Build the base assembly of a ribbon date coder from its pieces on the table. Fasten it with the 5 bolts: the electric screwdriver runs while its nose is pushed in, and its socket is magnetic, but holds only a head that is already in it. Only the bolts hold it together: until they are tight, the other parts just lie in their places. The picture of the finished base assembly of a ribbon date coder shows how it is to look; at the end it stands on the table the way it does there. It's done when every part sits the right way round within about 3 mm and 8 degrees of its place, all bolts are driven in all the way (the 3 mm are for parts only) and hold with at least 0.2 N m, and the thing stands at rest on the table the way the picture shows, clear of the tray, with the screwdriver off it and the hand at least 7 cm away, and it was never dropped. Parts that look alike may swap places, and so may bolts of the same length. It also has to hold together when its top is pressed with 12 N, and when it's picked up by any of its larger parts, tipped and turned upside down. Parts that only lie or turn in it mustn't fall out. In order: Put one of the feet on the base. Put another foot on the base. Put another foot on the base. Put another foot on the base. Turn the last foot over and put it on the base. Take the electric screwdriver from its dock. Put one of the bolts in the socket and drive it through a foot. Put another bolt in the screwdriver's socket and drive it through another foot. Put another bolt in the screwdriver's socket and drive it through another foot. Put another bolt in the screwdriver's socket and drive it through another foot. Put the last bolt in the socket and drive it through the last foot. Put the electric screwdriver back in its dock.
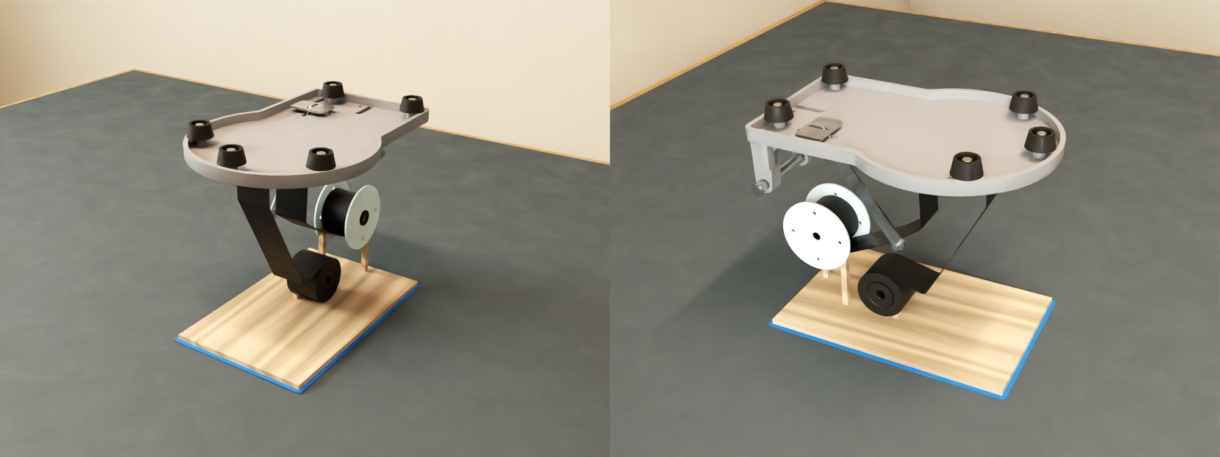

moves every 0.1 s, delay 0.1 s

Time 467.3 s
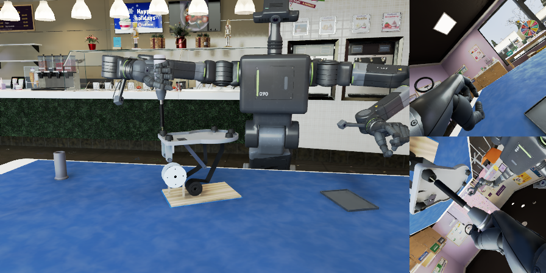C511 R473506485550510414585513551000t536563603i520535571m505534571r491530566l479529565e443496586 L636562481502569428500572569003t518466607i519440608m506456574r490460566l478461560e702509564

Rm500509486
hold
hold
Rl499512481
hold
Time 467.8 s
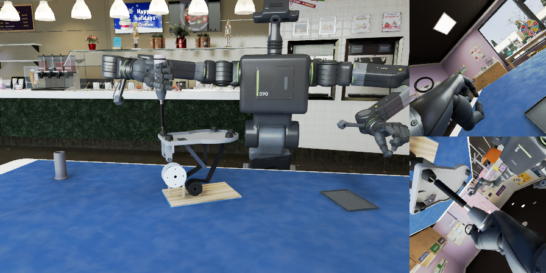C511 R473506485550510414585513551000t536563603i520535571m505534571r491530566l479529565e443496586 L636562481502569428500572569003t518466607i519440608m506456574r490460566l478461560e702509564

Rm500508485
hold
hold
hold
Ri501510486m500509487
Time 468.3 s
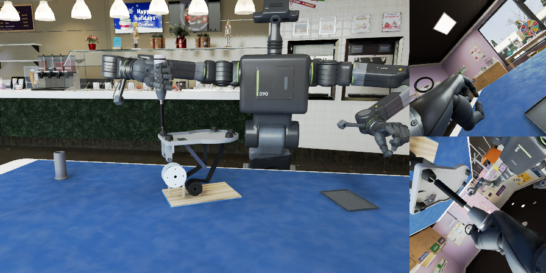C511 R473506485550510414585513551000t536563603i520535571m506533570r491530566l479529565e443496586 L636562481502569428500572569003t518466607i519440608m506456574r490460566l478461560e702509564

hold
Rr498513488
hold
hold
hold
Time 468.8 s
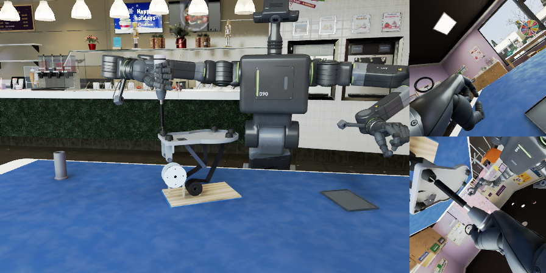C511 R473506485550510414585513551000t536563603i520535571m506533570r491530566l479529565e443496586 L636562481502569428500572569003t518466607i519440608m506456574r490460566l478461560e702509564

Rm500510488l498512481
hold
hold
hold
hold
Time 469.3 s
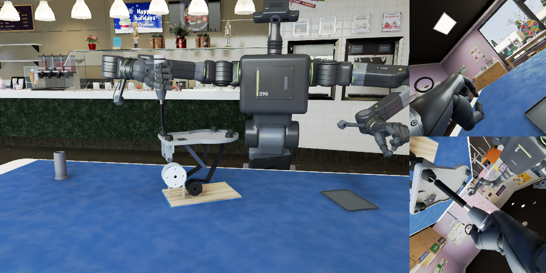C511 R473506485550510414585513551000t536563603i520535571m506534570r491530566l478529565e443496586 L636562481502569428500572569003t518466607i519440608m506456574r490460566l478461560e702509564

R501496501l499512481
R501495501
R502495501
Rm499510488
R502498501
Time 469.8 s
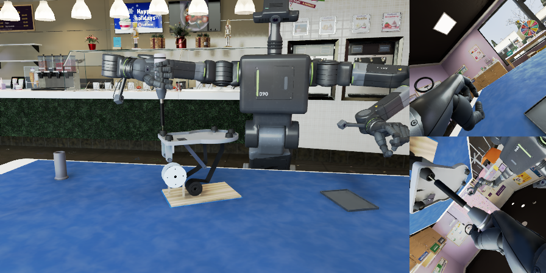C511 R474505485550510414585513551000t536563603i520535571m506534570r491530566l478529565e443496586 L636562481502569428500572569003t518466607i519440608m506456574r490460566l478461560e702509564

R501499501
R501500501
R501500501m500510488
R501501501
Rl500512481
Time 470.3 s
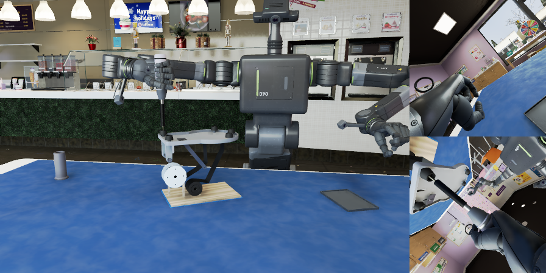C511 R474506485550510414585513551000t536563603i520535571m505534571r491530566l478529565e443496586 L636562481502569428500572569003t518466607i519440608m506456574r490460566l478461560e702509564

hold
hold
hold
hold
Rm500509487
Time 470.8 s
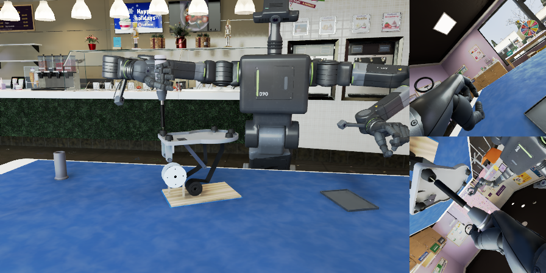C511 R474506485550510414585513551000t536563603i520535571m505535571r491530566l479529565e443496586 L636562481502569428500572569003t518466607i519440608m506456574r490460566l478461560e702509564

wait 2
Rl499512481
Rm500509486
R500500502
hold
R501501501r498513487
hold
R501501501
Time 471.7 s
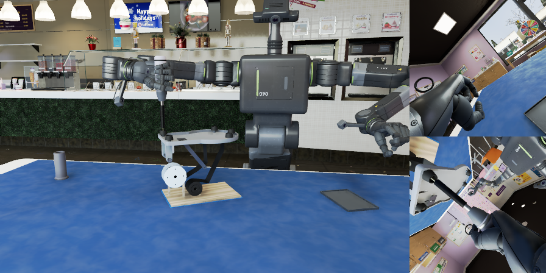C511 R474507485550510414585513551000t536563603i520535571m505534571r491530566l479529565e443496586 L636562481502569428500572569003t518466607i519440608m506456574r490460566l478461560e702509564

R501501501
hold
R501500501
R501500501
R501501501
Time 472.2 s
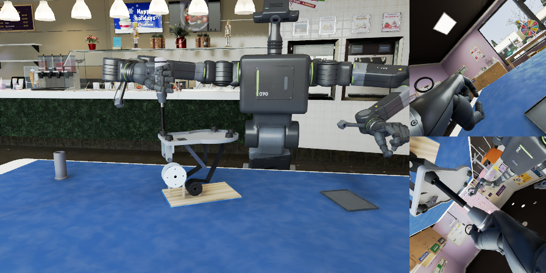C511 R474508485550510414585513551000t536563603i520535571m505534571r491530566l479529565e443497586 L636562481502569428500572569003t518466607i519440608m506456574r490460566l478461560e702509564

Rm500508486
R501498501
R500498501
Rm500509486r499514488
hold
hold
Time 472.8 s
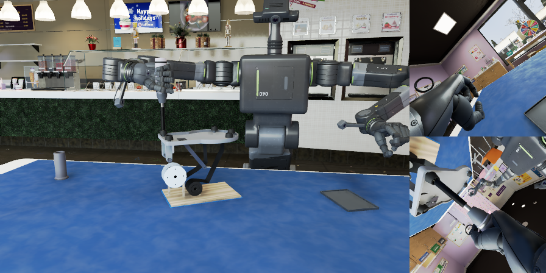C511 R474508485550510414585513551000t536563603i520536571m506534570r491530566l479529565e443497586 L636562481502569428500572569003t518466607i519440608m506456574r490460566l478461560e702509564

Rl498511481
hold
hold
Rr498513488
Ri502510486l499512481
Rm499510487
Rl500512481
hold
Rm500510488
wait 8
R500498502i501510486
hold
R499499502m500510488
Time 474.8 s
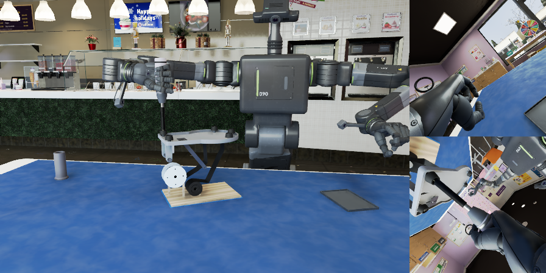C511 R474508485550510414585513551000t536563603i520536571m506534570r491530566l479529565e443497586 L636562481502569428500572569003t518466607i519440608m506456574r490460566l478461560e702509564

hold
R499498501r498513487
hold
Ri501510485m499510489
hold
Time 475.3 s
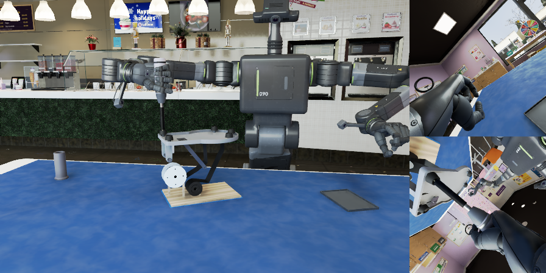C511 R473508485550510414585513551000t536563603i520536571m506534570r491530566l479529565e443497586 L636562481502569428500572569003t518466607i519440608m506456574r490460566l478461560e702509564

R502498501
hold
Rl499511481
R502498501m500509487
hold
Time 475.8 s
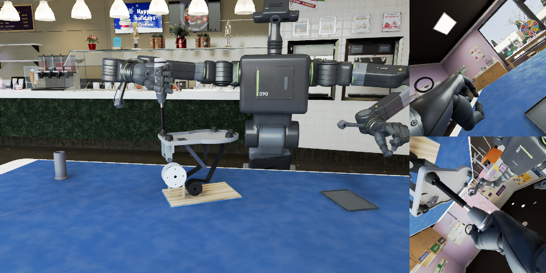C511 R474508485550510414585513551000t536563603i520535571m505535571r491530566l479529565e443497586 L636562481502569428500572569003t518466607i519440608m506456574r490460566l478461560e702509564

R502498501
R502498501
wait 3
R500498501m500509486
R499499501
hold
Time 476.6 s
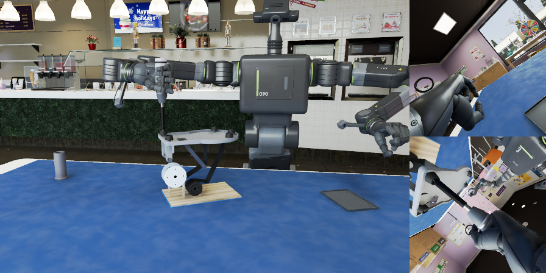C511 R474508485550510414585513551000t536563603i520535571m505534571r491530566l478529565e443497586 L636562481502569428500572569003t518466607i519440608m506456574r490460566l478461560e702509564

Rr499514488
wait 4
Ri502510486
hold
hold
Rm501508486
Rl499512481
hold
Rr498513488
Rm500509487
hold
hold
Rm499509487
Ri501510486
Rl500512480
hold
hold
R501501501m500510488
R501503501
R501504501l499512481
hold
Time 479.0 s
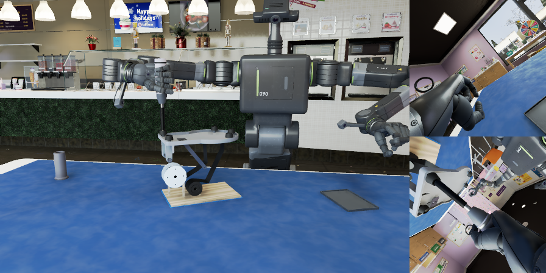C511 R474509485550510414585513551000t536563603i520535571m506534570r491530566l479529565e443497586 L636562481502569428500572569003t518466607i519440608m506456574r490460566l478461560e702509564

R501504500
hold
R500504500500500499500
R500504500
R501504500
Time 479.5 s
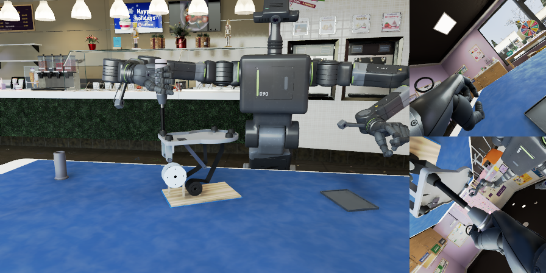C511 R474509485550511414585513551000t536563603i520535571m506534570r491530566l479529565e443497585 L636562481502569428500572569003t518466607i519440608m506456574r490460566l478461560e702509564

hold
R501504500m500510489
hold
R500504500
R500504500
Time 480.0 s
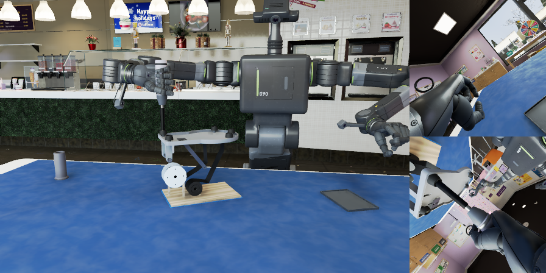C511 R474510485550511414585513551000t536563603i520535571m506534571r491530566l479529565e443497585 L636562481502569428500572569003t518466607i519440608m506456574r490460566l478461560e702509564

R501505500
hold
hold
R500504500
R500504500m499509487
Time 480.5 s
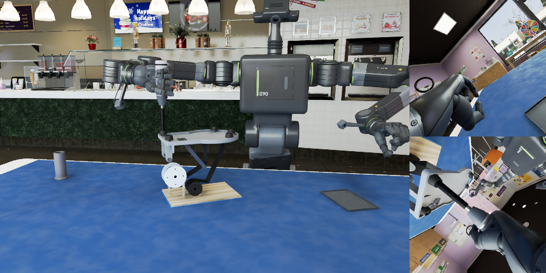C511 R474510484550511414585513551000t536563603i520535571m506534571r491530566l479529565e443497585 L636562481502569428500572569003t518466607i519440608m506456574r490460566l478461560e702509564

R500505500
hold
hold
hold
Rm500509486
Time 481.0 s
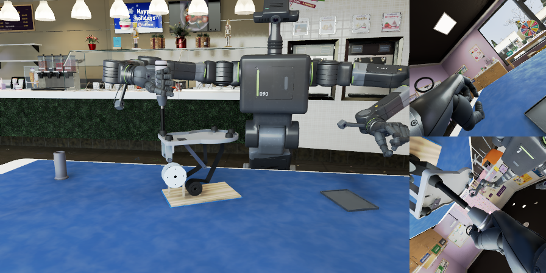C511 R474511484550511414585513551000t536563603i520535571m505534571r491530566l479529565e443498585 L636562481502569428500572569003t518466607i519440608m506456574r490460566l478461560e702509564

R500505500
hold
hold
hold
Rm500509486
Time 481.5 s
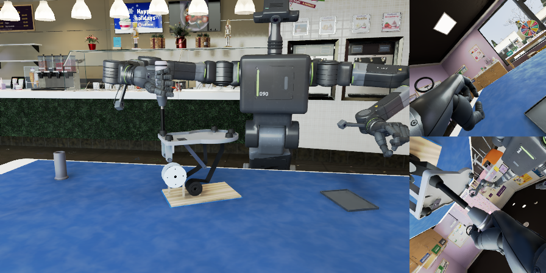C511 R474511484550511414585513551000t536563603i520535571m505534571r491530566l479529565e443498585 L637562481502569428500572569003t518466607i519440608m506456574r490460566l478461560e702509564

R501505500
hold
hold
R500504500
Rm500510488
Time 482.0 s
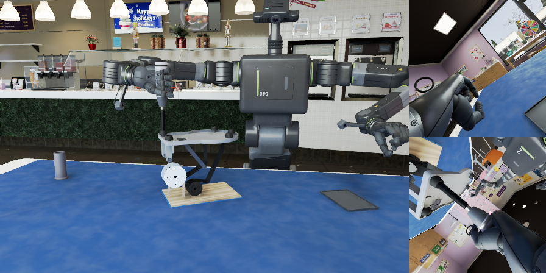C511 R474511484550511414585513551000t536563603i520535571m505534570r491530566l479529565e443498585 L636562481502569428500572569003t518466607i519440608m506456574r490460566l478461560e702509564

R500504500
Rr498513487
hold
hold
hold
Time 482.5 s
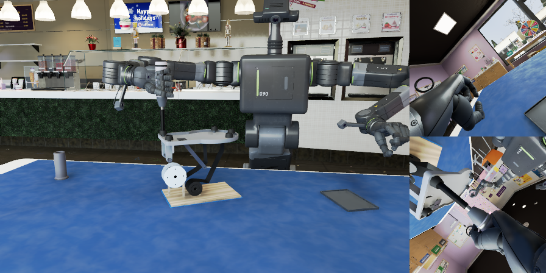C511 R474511485550511414585513552000t536563603i520536571m505534570r491530566l479529565e443498585 L636562481502569428500572569003t518466607i519440608m506456574r490460566l478461560e702509564

hold
hold
Rl499512482
Rr499513487e503566498
hold
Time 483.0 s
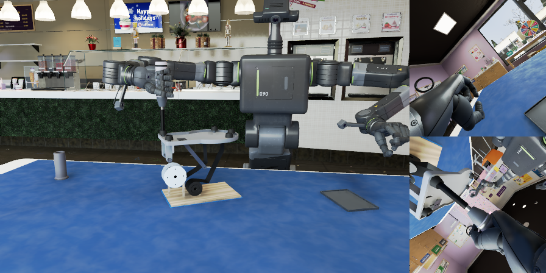C511 R474511484550512414585513552000t536563603i520536571m505534570r491530566l479529565e443498585 L636562481502569428500572569003t518466607i519440608m506456574r490460566l478461560e702509564

R497505500
Rl499511481
hold
Rm500510488
hold
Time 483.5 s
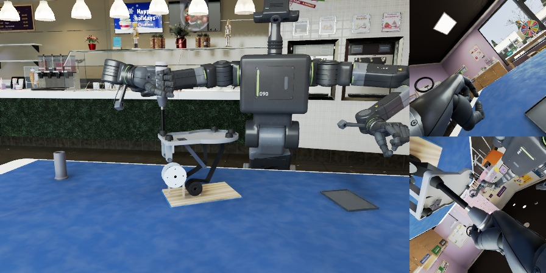C511 R474511485550512414585514552000t536563603i520535571m505534570r491530566l478529565e444513584 L637562481502569428500572569003t518466607i519440608m506456574r490460566l478461560e702509564

hold
Ri502510486
Rm500510489
hold
hold
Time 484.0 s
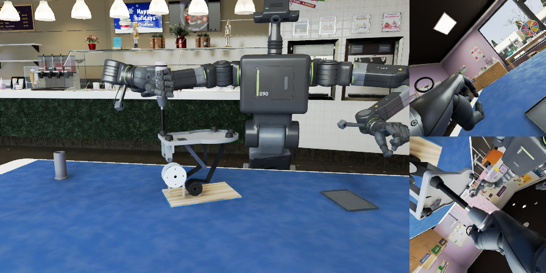C511 R474511485550511414585513551000t536563603i520536571m506534570r491530566l478529565e444513584 L637562481502569428500572569003t518466607i519440608m506456574r490460566l478461560e702509564

hold
hold
hold
R500502501
R500500501l499512481
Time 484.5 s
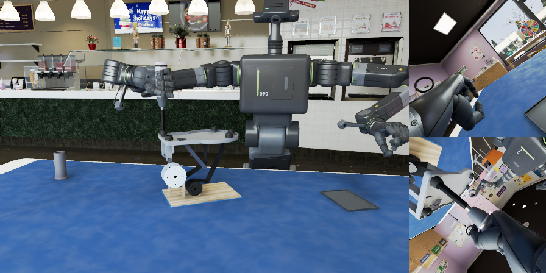C511 R474511485550511414585513551000t536563603i520536571m506534570r491530566l478529565e444513584 L636562481502569428500572569003t518466607i519440608m506456574r490460566l478461560e702509564

R500499501
R500498501r498513488
R500497502
R500497502
R500496501
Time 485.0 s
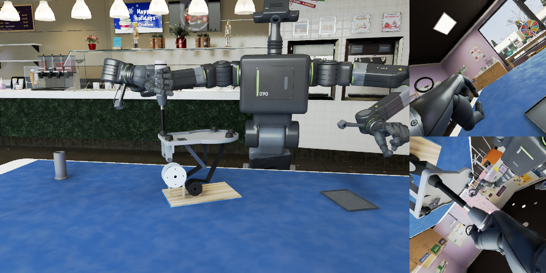C511 R474510485550511414585513551000t536563603i520536571m506534571r491530566l478529565e444513584 L636562481502569428500572569003t518466607i519440608m506456574r490460566l478461560e702509564

R500495501
R501492501
R501489501l500512480
R501486501
R501487501
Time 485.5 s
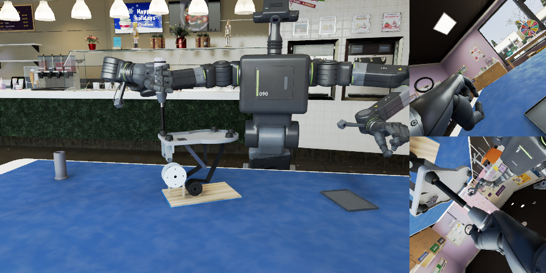C511 R474508485550509414585513551000t536563603i520536571m506534571r491530566l479529565e444513584 L636562481502569428500572569003t518466607i519440608m506456574r490460566l478461560e702509564

R501485502i501510486
R501485502r499513487l499512481
R501490502
hold
hold
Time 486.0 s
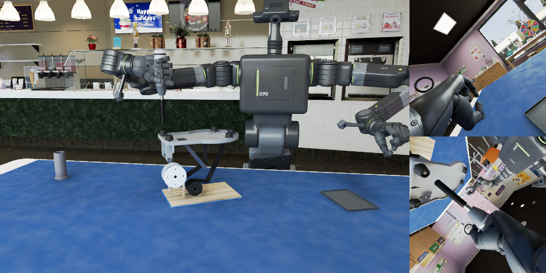C511 R474503485550509414585513551000t536563603i520536571m505534571r491530566l479529565e444511584 L636562481502569428500572569003t518466607i519440608m506456574r490460566l478461560e702509564

hold
hold
Ri501510485
Rm499510489
hold
hold
hold
hold
hold
hold
Rr498513488
hold
hold
hold
hold
hold
Rr498513487
hold
Rm500510488l498512481
hold
hold
hold
hold
hold
Rl499512481
hold
hold
Rm500510489
Rl500512481
Ri502510485
hold
hold
hold
hold
Rr499513487
hold
Ri501510485
Rl499512482
hold
hold
hold
hold
hold
hold
hold
Rr498513488
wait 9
Rr498513487
Rm499510488
hold
hold
hold
hold
Rr499513487
hold
Rl498511481
hold
hold
hold
hold
Rl500512482
Rm500510488
hold
Ri501510484l499512481
R499497501501501501500
R495495499501505501500
R487496498500510501500
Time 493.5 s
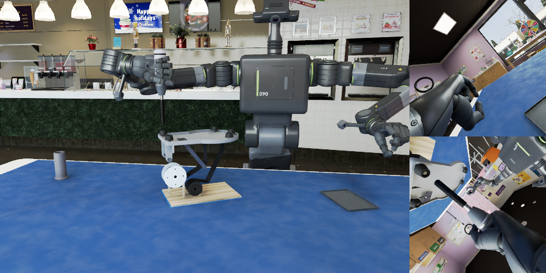C511 R473502485549510414586513550000t536563603i520535571m505534570r491530566l479529565e444511584 L636562481502569428500572569003t518466607i519440608m506456574r490460566l478461560e702509564

R473500497499515500500m500510489
R461504497498517500500r498513487
R452507497497517500500
R450509499496516500500
R449511502496515500500
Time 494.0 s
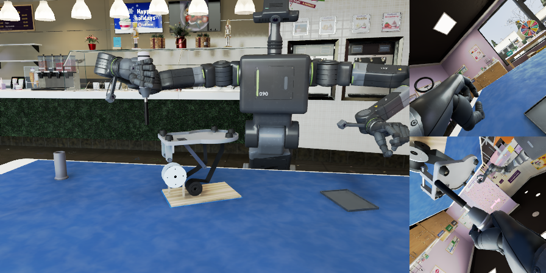C511 R456504482526506404595514527000t536563603i520535571m506534570r491530566l479529565e441511590 L636562481502569428500572569003t518466607i519440608m506456574r490460566l478461560e702509564

R450510504495514499500i502510485
R449510506495513498500
R449510508495513498500
R450509510495514498500
R451508512495516497500
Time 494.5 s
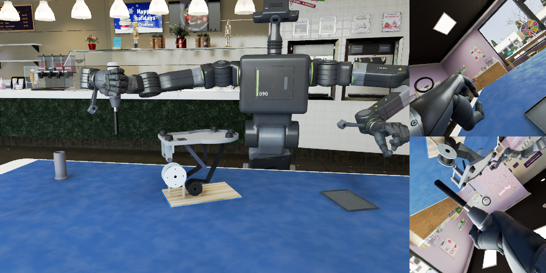C511 R429510484503497400599512502000t536563603i520535571m506534570r491530566l479529565e440514595 L636562481502569428500572569003t518466607i519440608m506456574r490460566l478461560e702509564

R452507514497518497500
R453506516498520496500e495499522
R455505517499523496500i501510485r498513488
R457507518501525496500
R460506520502526496500
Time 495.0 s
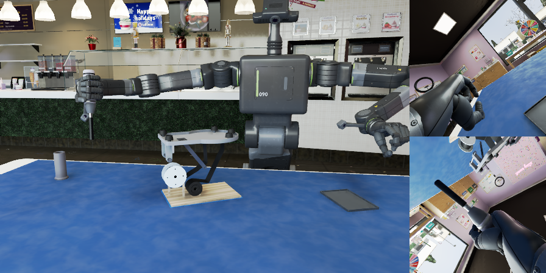C511 R404515490469493405595505469000t536563603i520535571m506534570r491530566l479529565e438516603 L636562481502569428500572569003t518466607i519440608m506456574r490460566l478461560e702509564

R463504521503527496500
R467503523504528496500
R471502524504529496500
R476501524504527497500
R480501521504524498500
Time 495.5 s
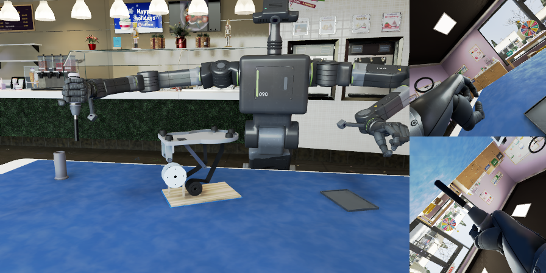C511 R385518501429500430570502429000t536563603i520535571m506534570r491530566l479529565e437511618 L636562481502569428500572569003t518466607i519440608m506456574r490460566l478461560e702509564

R488501516504517498500
R494501510503511498500
R496499508502510499500
R495500511502511499500r499513488e503524505
R491498516503514499500
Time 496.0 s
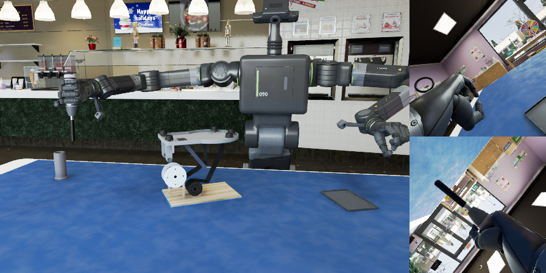C511 R379520508413505450550505414000t536563603i520535571m506534570r491530566l479529565e437511623 L636562481502569428500572569003t518466607i519440608m506456574r490460566l478461560e702509564

R487497522503519499500l500512481
R484497529504525499500e511545495
R483500535504529498500m499510489
R484499538503530499500
R486502540502529499500l499512481
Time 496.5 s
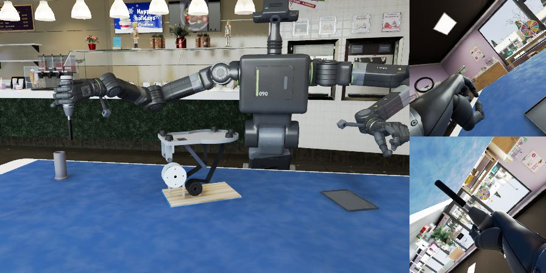C511 R371521522402510486515511402000t536563603i520535571m505534570r491530566l479529565e441530623 L636562481502569428500572569003t518466607i519440608m506456574r490460566l478461560e702509564

R488503541502529500500
R491506538502526500500
R494508532501521500500
R497509521500513500500
R499509511
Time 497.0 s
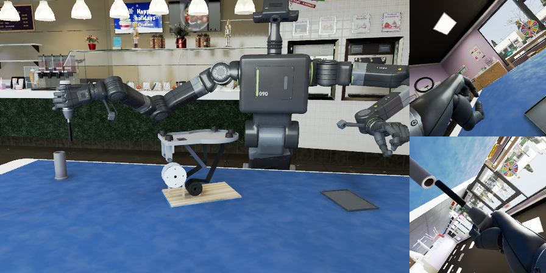C511 R365526541404510527475515404000t536563603i520535570m505534570r491530566l479529565e446542619 L636562481502569428500572569003t518466607i519440608m506456574r490460566l478461560e702509564

R500505504
R501501501499501500500
Rm500510489
hold
R501497499499500499500
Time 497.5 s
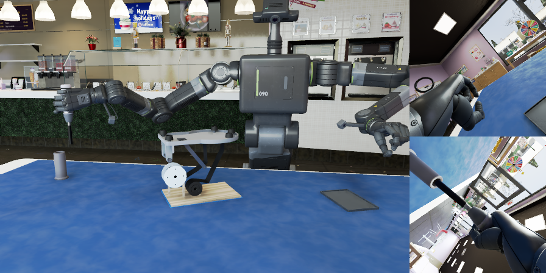C511 R364529543405510530472514405000t536563603i520535570m505534570r491530566l479529565e447544619 L636562481502569428500572569003t518466607i519440608m506456574r490460566l478461560e702509564

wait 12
Rr498513488
Rm500511490
hold
hold
Rl498512481
hold
hold
hold
hold
Rl499512481
hold
Rm499510489
hold
Rl500512481
hold
R498498499500500499500
R493498497
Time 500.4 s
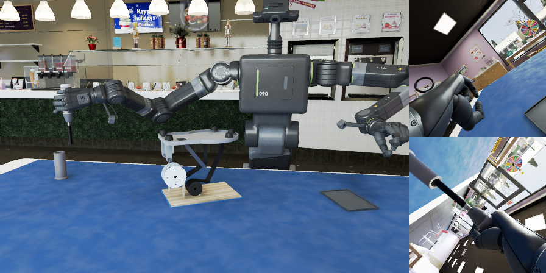C511 R364529543405510530472514405000t536563603i520535570m505534570r491530566l479529565e447544619 L636562481502569428500572569003t518466607i519440608m506456574r490460566l478461560e702509564

R487499495
R485502494
R485505494500500499500
R488506495
R492507496
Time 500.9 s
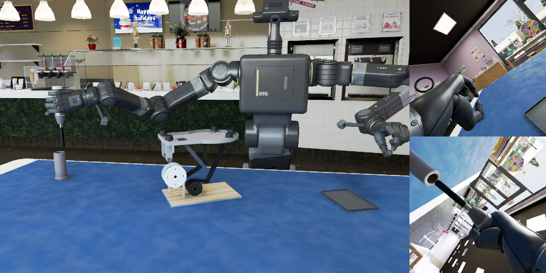C511 R357531540405511530471514405000t536563603i520535570m505534570r491530566l479529565e446542615 L636562481502569428500572569003t518466607i519440608m506456574r490460566l478461560e702509564

R496508498i502510486
R499508499m500510490
R500507500
R501505500
R501504501
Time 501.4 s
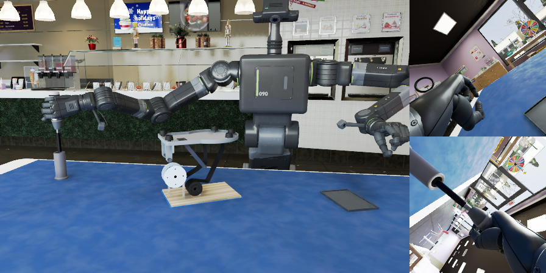C511 R355535539405511530472514405000t536563603i520536571m505534570r491530566l479529565e447543613 L636562481502569428500572569003t518466607i519440608m506456574r490460566l478461560e702509564

R502502501
hold
hold
Ri501510486
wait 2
Rm500510489
hold
Rl499512481
R501505500
R501515500
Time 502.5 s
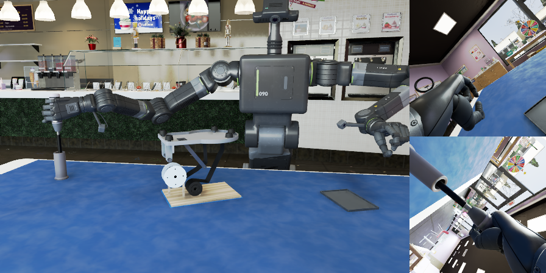C511 R355537539405511530472514405000t536563603i520536571m506534570r491530566l479529565e447544613 L636562481502569428500572569003t518466607i519440608m506456574r490460566l478461560e702509564

R501524500r499513487
R501524500i501510485
R501523500
R501520500
R502517500
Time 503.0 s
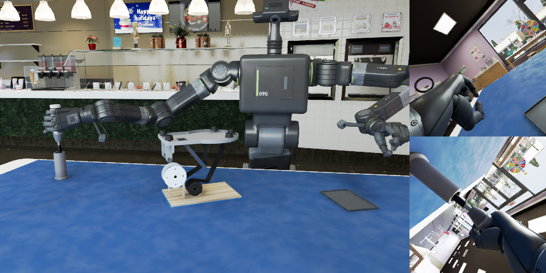C511 R355547539405511530471514405000t536563603i520536570m506534570r491530566l479529565e450549612 L636562481502569428500572569003t518466607i519440608m506456574r490460566l478461560e702509564

R502512500
R502507500
Rr498513488
hold
hold
